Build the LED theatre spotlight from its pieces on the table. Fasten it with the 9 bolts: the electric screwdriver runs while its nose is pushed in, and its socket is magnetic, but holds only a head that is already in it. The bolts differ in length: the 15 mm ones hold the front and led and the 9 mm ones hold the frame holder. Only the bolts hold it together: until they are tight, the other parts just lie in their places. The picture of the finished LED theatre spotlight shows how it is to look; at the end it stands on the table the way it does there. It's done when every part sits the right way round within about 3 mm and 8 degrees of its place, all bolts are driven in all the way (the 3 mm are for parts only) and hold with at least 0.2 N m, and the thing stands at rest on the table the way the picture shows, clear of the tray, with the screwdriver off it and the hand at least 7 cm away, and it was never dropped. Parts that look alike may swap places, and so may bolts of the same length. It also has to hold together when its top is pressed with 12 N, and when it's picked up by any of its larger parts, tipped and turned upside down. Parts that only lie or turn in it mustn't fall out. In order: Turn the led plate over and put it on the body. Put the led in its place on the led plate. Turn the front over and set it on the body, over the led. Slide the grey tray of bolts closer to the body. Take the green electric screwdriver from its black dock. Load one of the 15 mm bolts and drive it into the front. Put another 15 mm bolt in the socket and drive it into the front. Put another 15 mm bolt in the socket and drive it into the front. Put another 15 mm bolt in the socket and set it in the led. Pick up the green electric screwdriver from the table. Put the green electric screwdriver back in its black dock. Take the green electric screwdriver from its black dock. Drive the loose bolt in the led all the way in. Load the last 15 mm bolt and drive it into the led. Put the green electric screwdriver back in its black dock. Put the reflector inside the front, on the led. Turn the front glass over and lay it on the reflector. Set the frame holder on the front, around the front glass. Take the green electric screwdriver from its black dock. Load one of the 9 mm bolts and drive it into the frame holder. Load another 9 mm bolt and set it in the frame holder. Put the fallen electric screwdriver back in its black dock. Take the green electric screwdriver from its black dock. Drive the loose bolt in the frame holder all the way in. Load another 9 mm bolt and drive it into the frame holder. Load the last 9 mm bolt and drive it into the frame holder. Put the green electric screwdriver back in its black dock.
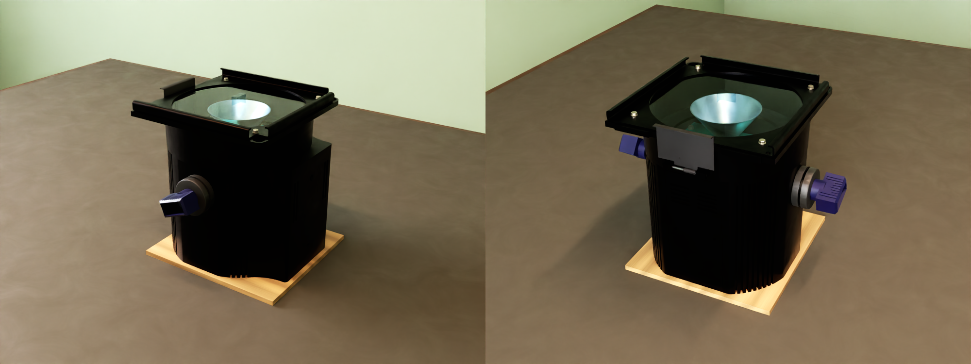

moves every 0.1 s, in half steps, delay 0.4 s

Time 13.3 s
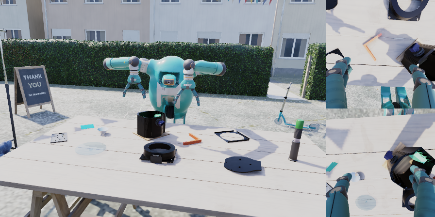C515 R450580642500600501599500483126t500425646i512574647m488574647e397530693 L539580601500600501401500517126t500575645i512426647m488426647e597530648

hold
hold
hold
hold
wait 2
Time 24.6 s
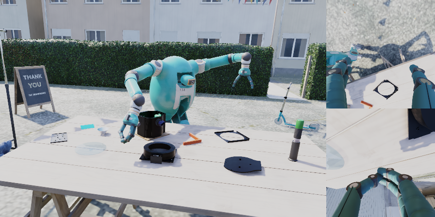C515 R457617526473582449588500453000t500497643i512501645m488501645e449546628 L667569717501600500583499445126t500575645i512426647m488426647e657518789

B552516573
B548514568
B543513562
B538511553
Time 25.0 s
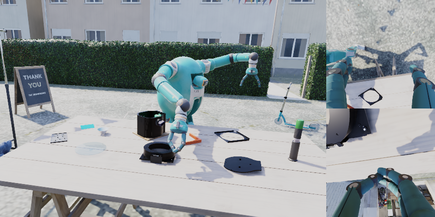C515 R526617502485582445596500474000t500497643i512501645m488501645e495546600 L689569734501600500594499465126t500575645i512426647m488426647e662518803

B530508543
B522506531
B513503519
hold
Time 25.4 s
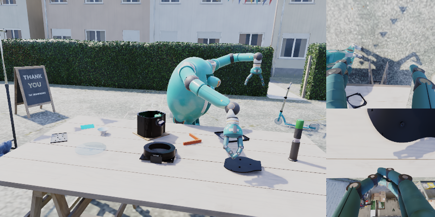C515 R592617494496582443600500493000t500497643i512501645m488501645e543546583 L704569754500600500599499484126t500575645i512426647m488426647e664518816

hold
hold
hold
hold
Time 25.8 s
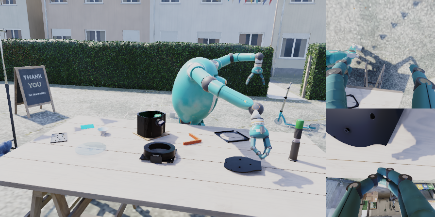C515 R619617495500582442600501502000t500497643i512501645m488501645e567546579 L710569763500600500600500492126t500575645i512426647m488426647e664518823

hold
hold
hold
hold
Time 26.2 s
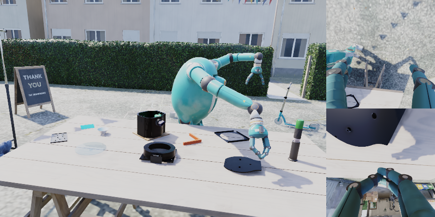C515 R617617494501582442600500501000t500497643i512501645m488501645e566546579 L709569763500600500600499492126t500575645i512426647m488426647e664518823

hold
hold
hold
hold
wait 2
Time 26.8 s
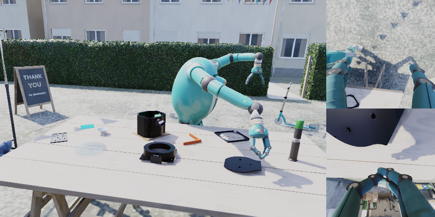C515 R618617494501582442600500502000t500497643i512501645m488501645e567546579 L709569763500600500600500492126t500575645i512426647m488426647e664518823

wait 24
R500502500
R497520500
R493544503
R491562503
R493568503502500501500
R493556503
R499538502
R500520500
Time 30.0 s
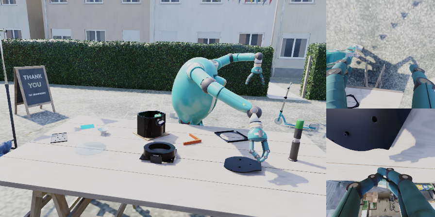C515 R617623495501582442600500501000t500497643i512501645m488501645e567549579 L709569763500600500600500492126t500575645i512426647m488426647e664518823

hold
hold
hold
hold
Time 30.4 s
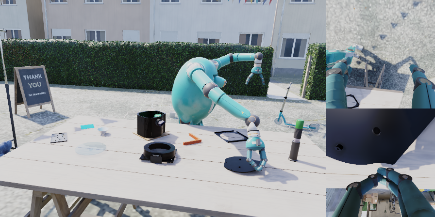C515 R616634495500582443600501501000t500497643i512501645m488501645e571556581 L709569763501600500600499492126t500575645i512426647m488426647e664518823

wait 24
R500502500
R502508501
R503518502
R504524501
R509526504
R521518512
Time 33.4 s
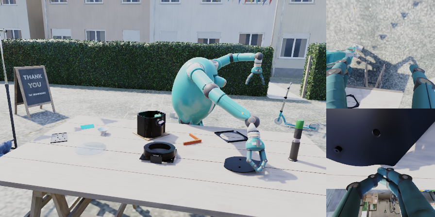C515 R616634495500582443600501501000t500497643i512501645m488501645e571557581 L709569763500600500600499492126t500575645i512426647m488426647e664518823

R534508521
R541506526
R543506530
R540504533500500500500
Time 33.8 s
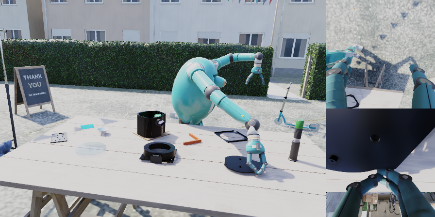C515 R617639496500582443600501501000t500497643i512501645m488501645e574561583 L709569763500600500600500492126t500575645i512426647m488426647e664518823

R537504538i500486493m500485492
R529504542i500487493m500486492
R524504543
R518504547t500517490i500488493m500487493e489484492
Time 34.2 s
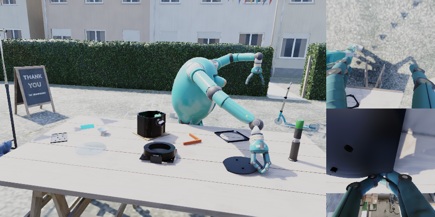C515 R624639500500582443600501501000t500497643i512499644m488501645e578561584 L709569763500600500600500492126t500575645i512426647m488426647e664518823

R513504551m500486493
R508504552i500487493
R503504551
R499504543i500488494m500487493
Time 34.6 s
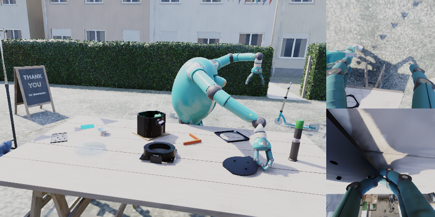C515 R631639509500582442600501501000t500497643i512500645m488501645e577559583 L709569763500600500600500492126t500575645i512426647m488426647e664518823

R497504532t500516491
R496504519
hold
Rt500515491i500488494m500488493
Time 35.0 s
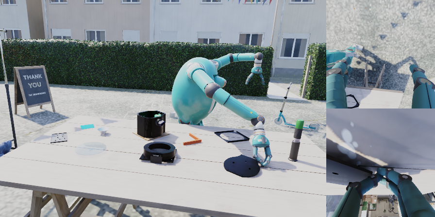C515 R633639519500582442600501501000t500497643i512500645m488501645e573556581 L709569763500600500600500492126t500575645i512426647m488426647e664518823

hold
Rt500516491
Rt500516490i500487493m500487493
hold
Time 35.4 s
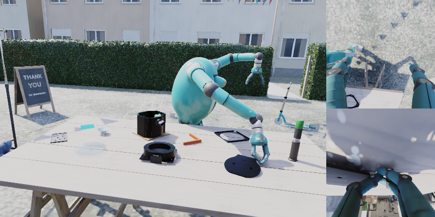C515 R633639523500582442600501501000t500497643i512500645m488501645e571555581 L709569763500600500600500492126t500575645i512426647m488426647e664518823

hold
Rt500517490m500486493
hold
hold
Rt500515491i500488494m500487493
Rm500488493
hold
Rt500516491m500487493
Rt500517490i500487493
Rt500516490
hold
hold
Rt500517490
Rm500486493
hold
Rt500516490m500487493
Rt500515491i500488494
hold
Rt500516491
hold
Rt500515491
Rm500488493
hold
hold
Rt500516490i500488493m500487493
Ri500487493
Rt500517490
Rm500486493
hold
Rm500487493
Rt500516491i500488494
hold
Rt500515491
Rm500488493
hold
hold
Rt500516490m500487493
Ri500487493
hold
Rt500517490
Rm500486493
hold
Rt500516490m500487493
Rt500515491i500488494
hold
Rt500516491
hold
Rt500515491
Rm500488493
hold
hold
Rt500516490i500488493m500487493
Ri500487493
hold
Rt500517490m500486493
hold
Rm500487493
Rt500515491i500488494
hold
hold
Rt500516491
hold
Rt500515491
Rm500488493
hold
hold
Rt500516490m500487493
Ri500487493
hold
Rt500517490
hold
Rt500516490
hold
hold
hold
Rt500517490
hold
Rt500516490
hold
hold
Rt500517490
hold
Rt500516490
hold
hold
Rt500517490
hold
Rt500516490
hold
hold
Rt500517490
Rm500486493
Rt500516490m500487493
hold
Rt500516491
hold
hold
Rt500515491i500488494
Rm500488493
hold
hold
Rt500516490m500487493
Ri500487493
hold
hold
Rt500516490
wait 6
R499500502
R500488500
R499474502500504497500t500515491i500488493m500488493
R494464505497518491500t500502497i500501498m500500498
R485468514495536482500t500485501i500516501m500516501
R476476524492558470500t500472503i500523502m500523502
R470484533487574459500i500527502
R467488533483580454500t500483501i500519501m500519501
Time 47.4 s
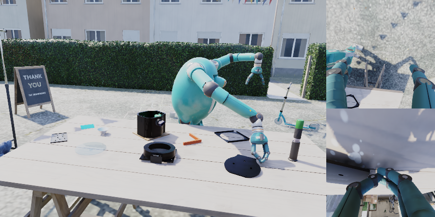C515 R633636524500582443600500500000t500498643i512500645m488501645e570554580 L709569763500600500600499492126t500575645i512426647m488426647e664518823

R467488533483580451500e483504500
R469488534481578450500t500497500
R469488534478576451500
R466492535474576450500t500499500
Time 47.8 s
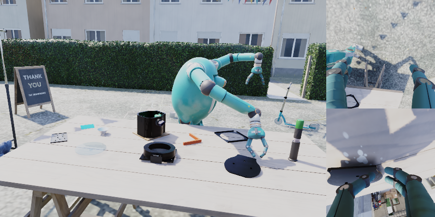C515 R628630529494579439590478462028t500475646i512521646m488520647e566552579 L709569763501600500600499492126t500575645i512426647m488426647e664518823

R468490532474572450500
R473496525476562457500
R479508517481548465500
R484522506486530478500e499518504
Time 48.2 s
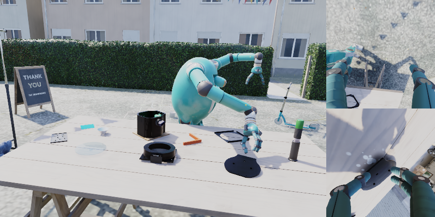C515 R621627536484573434541444428045t500468646i512531646m488531647e561554579 L709569763500600500600500492126t500575645i512426647m488426647e664518823

R488530496492514490500
R491532492498506496500
R494526491
R498514496
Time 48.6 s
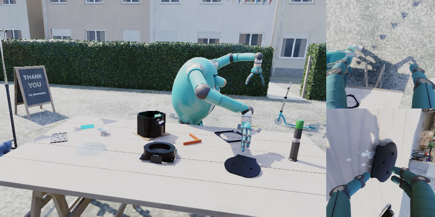C515 R614627541476568431486427433046t500468645i512531646m488531647e559559580 L709569763500600500600499492126t500575645i512426647m488426647e664518823

hold
hold
hold
hold
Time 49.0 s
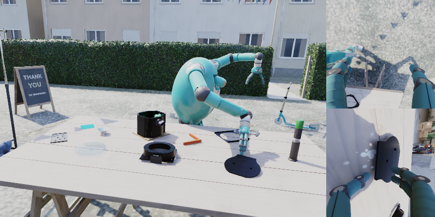C515 R612633540474567430478426437046t500468645i512531646m488531647e559562581 L709569763501600500600499492126t500575645i512426647m488426647e664518823

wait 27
R499502494
R495504487
R492506480
R492508477498500499500
R492506477496500499500
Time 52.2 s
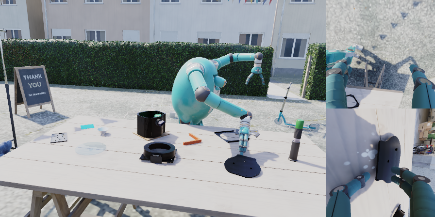C515 R612633540475567430478426437046t500468645i512531646m488531647e559562581 L709569763500600500600500492126t500575645i512426647m488426647e664518823

R493502475491500499500t500501500i500499500m500499500
R493496478491500499500t500503500i500498500m500498500
R494492484491500499500t500506499i500496499m500495499
R495480489490500498500t500512497i500491498m500491498
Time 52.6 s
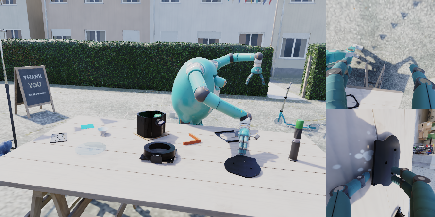C515 R611635535474566430478425437046t500468645i512531646m488531647e559562581 L709569763500600500600499492126t500575645i512426647m488426647e664518823

R497470498490502498500t500519494i500486496m500486496
R496462502488502499500i500489497m500489497
R496462502486502500500t500514495i500491498m500491497
R497466500484504499500t500504499i500498500m500498500
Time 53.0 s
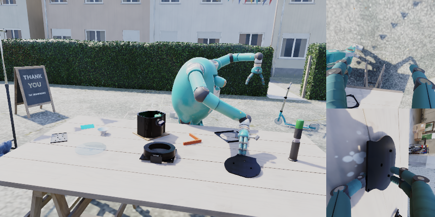C515 R609634531475562426477422442041t500470645i512528646m488528646e558563582 L709569763500600500600500492126t500575645i512426647m488426647e664518823

R497470498484504499500t500505499i500497500m500497500e507492497
R500480497487502501500t500504499m500498500
R498492499t500513496i500489498m500489498
Rt500512496m500489498
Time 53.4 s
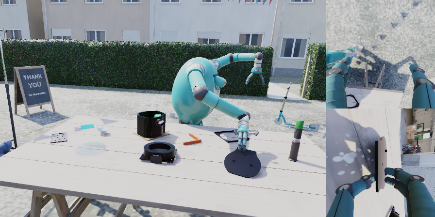C515 R608626531474555420475417451012t500487640i512515643m488515643e556560581 L709569763501600500600499492126t500575645i512426647m488426647e664518823

R500498500t500511496i500490498m500490498
Rt500511496i500491498m500491498
R500500500i500492497m500491497
Rt500513494i500490496m500490496
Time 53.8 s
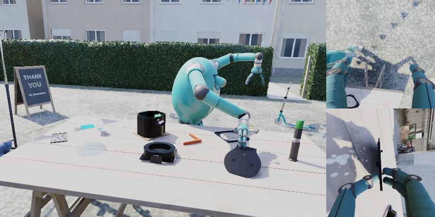C515 R608622531473549417475413457001t500492640i512510642m488510642e557559581 L709569763500600500600500492126t500575645i512426647m488426647e664518823

Rt500514494i500489496m500489496
hold
Rt500514493
Rt500515493i500488495m500487495
hold
Rt500515492
Rt500516492
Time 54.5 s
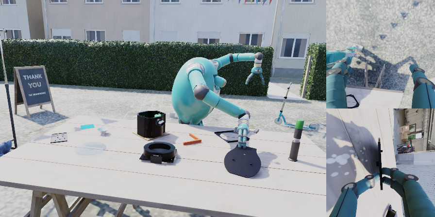C515 R608622531473549417475413457000t500492642i512509644m488509644e557559581 L709569763500600500600500492126t500575645i512426647m488426647e664518823

Rm500487494
hold
Ri500487495
hold
hold
hold
hold
Rt500516491
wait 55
Rm500488495
hold
hold
Ri500488494
hold
hold
R500496500504500498500
R500484500513500492500
R500468503523500484500m500487494
R503452509534500480500
R504444515542500475500
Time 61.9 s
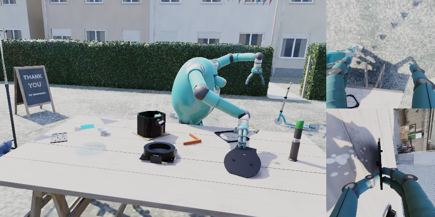C515 R608622531473549417474413457000t500492642i512509645m488509645e557559581 L709569763500600500600500492126t500575645i512426647m488426647e664518823

R504444515544500472500t500517490
R502450514547500472500
R504454515552500468500
R505458521556500466500
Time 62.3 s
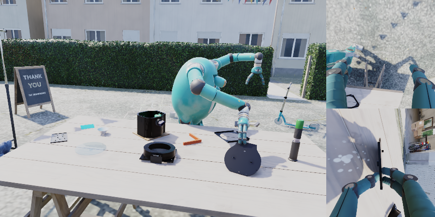C515 R608615532480567429465427441000t500492643i512509645m488509645e551551579 L709569763501600500600499492126t500575645i512426647m488426647e664518823

R507460525557500467500
R518460534549500471500
R536460554534498482500e500480503
R545460572523498494500i500487494 L499500494497504500500t500492500i500508500m500508500
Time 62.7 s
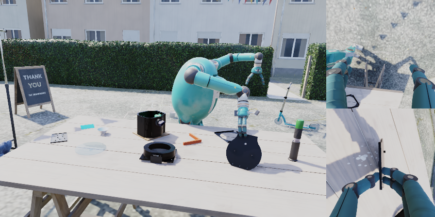C515 R609606536496588453453457423000t500492643i512509645m488509645e541536579 L709569763500600500600500492126t500575645i512426647m488426647e664518823

R548458585516498499500i500486494 L497500481493510503500t500488500i500512500m500512500
R549458588512496501500t500516491m500486494 L490500459484522506500t500489500i500511500m500511500
R550460586510496502500 L481496429474536509500t500491500i500511500m500511500
R553460585512496501500 L478494409467546509500t500493500i500511500m500511500
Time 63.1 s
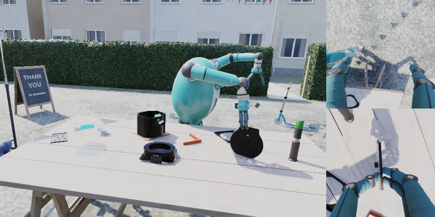C515 R615597546515598488449497414000t500493642i512509645m488509645e537528581 L709569763500600500600500492126t500575646i512426647m488426647e664518823

R553460585513496502500 L476496401461550507500t500494500i500511500m500511500
R550460586512496504500 L478498399459550503500t500494500i500511500m500511500
R549458583510496502500 L476496401458548500500t500494500i500511497m500511497
R551458581512496501500 L474496401456546496500t500493500i500511493m500511493
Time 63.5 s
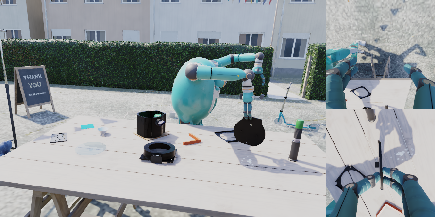C515 R626588565514599497451504413000t500493642i512509645m488509645e543530579 L706568751494599486596502472102t500561646i512441647m488441647e666519821

R551460584512496501500e568510501 L474494401453544494500t500492500i500512487m500512487
R553462585512496501500 L474496401454542492500t500491497i500512486m500512486
R554464587512496501500 L474496401452540488500t500491494i500511491m500511491e522542469
R554466587512496501500 L472498400451540486500t500491491i500510496m500510496
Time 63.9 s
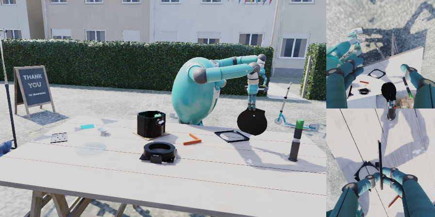C515 R637579584512599506453511412000t500493642i512509645m488509645e555535578 L700567728483590461579489439080t500553646i512456645m488456645e672525815

R553462585512496501500 L475496402449536482500t500490487i500510499m500510499
R550460586512496501500e574488520 L475494402448534481500t500489489i500506500m500506500
R550460586513496499500e568474521 L476496405447530478500t500491493i500505500m500505500
R548460585513496499500 L474498404448526476500t500493498i500503500m500503500
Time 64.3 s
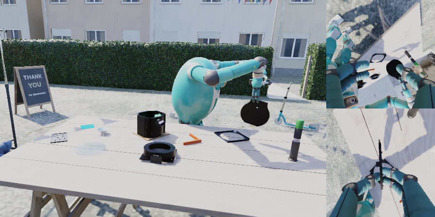C515 R649572603511598514456518412000t500493642i512509645m488509645e571538579 L694566706472574439555460426054t500542642i512471631m488471631e677533808

R549460583512496501500 L474498404448524476500t500495500
R549456583512496501500e566468534 L476500405454518478500t500495500
R549458583512496501500 L473512416471510485500
R543464571510498500500 L473516430487504494500t500494498i500503499m500503499
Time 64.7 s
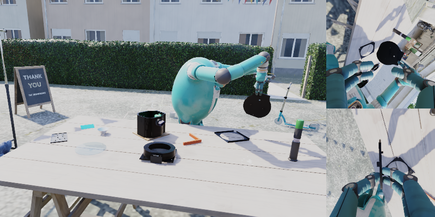C515 R660563622510597523458525412000t500493642i512509645m488509645e587535583 L689564684465552422528427438033t500529630i512479631m488479631e682547799

R529474552508498499500 L477514450494500498500t500492496i500506497m500506497
R517482529 L486512468t500491496i500508497m500508497
R506490512 Lt500500502i500498501m500498501
Lt500503503
